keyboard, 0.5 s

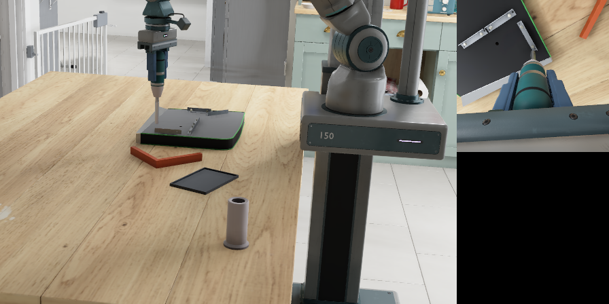R -168 399 1962, 1 100 0, -51 1 -86, 36. Base. Camera 581, 1 29 96, 100 -4 0

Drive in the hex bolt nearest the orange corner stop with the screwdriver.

> d7 f8 s4 x10
